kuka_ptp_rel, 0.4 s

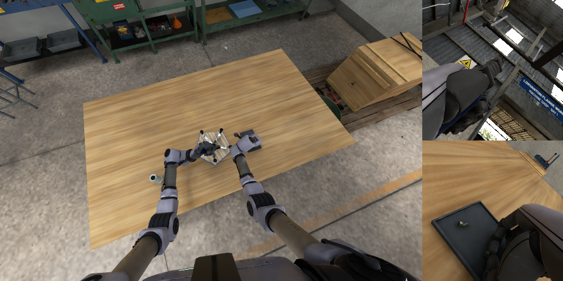R joints 14 -5 54 -45 -57 82, 510 -304 1, 0 0 -100, 51 -86 0, 0, tips 16 39 108, 21 54 110, 5 43 74, -11 40 66, -27 38 59. L joints 10 -7 69 122 -98 -31, 364 -41 304, -61 -72 33, -70 30 -64, 0, tips 66 -94 79, 21 -41 73, 5 -39 73, -11 -36 71, -28 -44 73. Torso joints 563. Base. Camera 215 -7 890, 36 -4 -93, -12 -99 0

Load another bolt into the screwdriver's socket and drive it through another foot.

R: SET_thumb({thumb_x 0.5, thumb_y 1.7, thumb_z -1.6})
R: SET_index({index_x -0.4, index_y -2.0, index_z -2.2})
R: SET_middle({middle_x 0.0, middle_y 0.0, middle_z -3.1})
R: SET_ring({ring_x 0.0, ring_y 0.0, ring_z -3.1})
R: SET_little({little_x 0.0, little_y 0.0, little_z -2.1})
